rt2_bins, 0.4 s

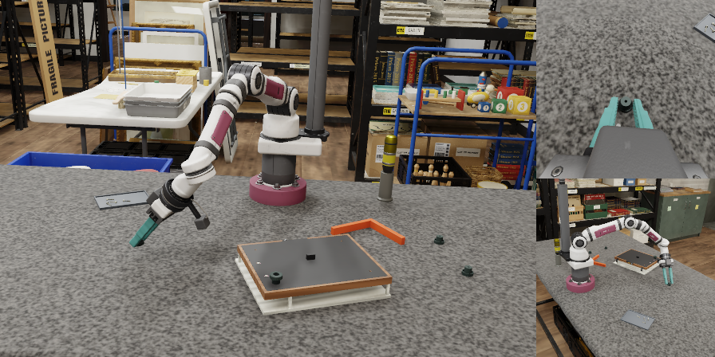R 444 -299 50, -22 -59 -78, -94 34 1, 25. Camera 1596 27 608, -94 -3 -33, -5 100 4

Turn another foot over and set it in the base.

0 130 144 131 184 112 128 192
